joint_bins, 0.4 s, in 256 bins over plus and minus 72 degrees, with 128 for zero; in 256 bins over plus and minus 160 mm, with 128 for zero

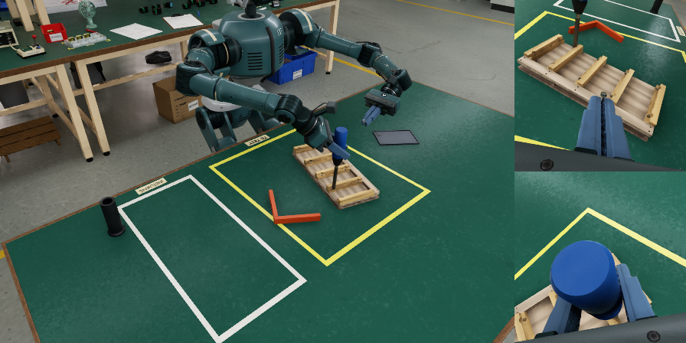R joints 103 42 -109 75 -52 36 -34, 658 -160 925, 50 59 -63, 77 -64 0, 35. L joints 70 41 -69 79 -50 57 -66, 557 73 893, 8 -90 -42, -100 -9 0, 2. Torso joints 266. Base. Camera 1223 -915 1535, -63 49 -60, 62 78 -1

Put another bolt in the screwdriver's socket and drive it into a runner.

129 128 128 127 128 130 128 3 128 128 128 128 128 128 128 0 128 128 128 128
